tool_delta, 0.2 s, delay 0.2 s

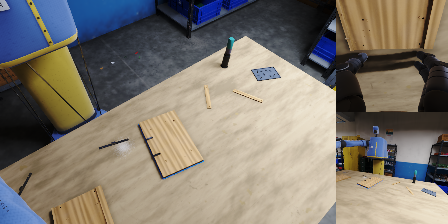R -209 932 -33, 1 100 0, 92 -1 39, 130, tips 0 -77 177, 15 75 178, -15 76 178. Base. Camera 954, 0 80 60, 100 -1 0

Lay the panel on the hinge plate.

R504499500500500500501t500499500i500500500m500500500
